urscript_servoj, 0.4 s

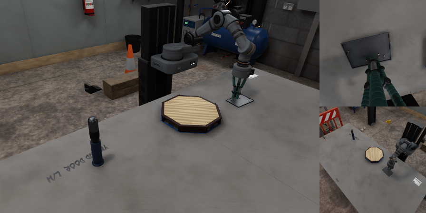R joints -75 82 45 83 -16 61 -48, 530 97 22, 0 0 -100, 41 -91 0, 12. Torso joints 635. Base. Camera 1182 -1118 715, -63 58 -52, 66 75 4
servoj([-1.3011, 1.4291, 0.7770, 1.4542, -0.2809, 1.0655, -0.8400])
rq_move(231)
set_torso([0.635])
set_base([0.000, 0.000, 0.0000])

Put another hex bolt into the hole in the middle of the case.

servoj([-1.2972, 1.4250, 0.7829, 1.4499, -0.2806, 1.0641, -0.8394])
rq_move(240)
